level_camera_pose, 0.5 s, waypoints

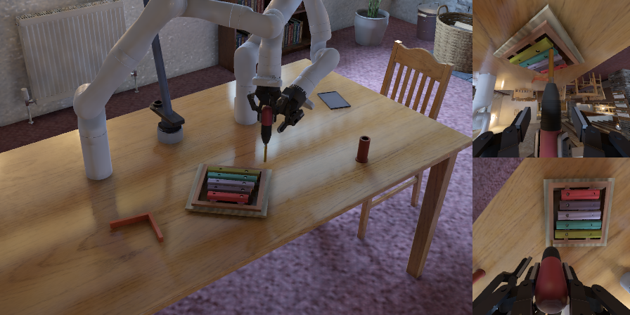R 114 873 1575, 0 100 -1, -99 0 14, 35. L 140 918 1602, -59 49 -63, 73 -1 -69, 62. Camera 1126, 1 55 84, 100 -2 0
R529718644500600499401500514035 L535729650441549437573499431062

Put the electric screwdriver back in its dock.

R529718644500600499401500514000 L530733645441550437573500432062
